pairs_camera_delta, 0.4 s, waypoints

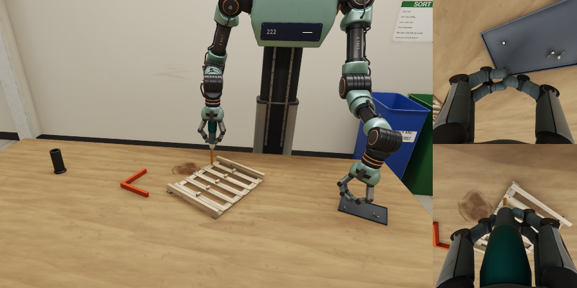R -18 -18 1143, -3 91 41, 100 6 -7, 21, tips 0 -20 145, 12 20 146, -12 16 146. L 450 190 930, -22 86 46, 62 48 -62, 0, tips 0 5 128, 12 -5 129, -12 -4 130. Base. Camera 605, 1 -90 -43

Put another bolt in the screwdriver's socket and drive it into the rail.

R: position x=+0 y=+4 z=+3 rotation rx=+0.1 ry=+0.1 rz=-0.1 grip=-15 thumb thumb_x=+0 thumb_y=+23 thumb_z=-11 index index_x=+0 index_y=-18 index_z=-6 middle middle_x=+0 middle_y=-16 middle_z=-7 | L: position x=-32 y=-5 z=-5 rotation rx=+10.3 ry=-32.0 rz=-10.2 grip=+1 thumb thumb_x=+0 thumb_y=-2 thumb_z=-1 index index_x=+0 index_y=+0 index_z=+0 middle middle_x=+0 middle_y=+2 middle_z=-1 | base forward=+0 left=+0 turn_left=+0.0
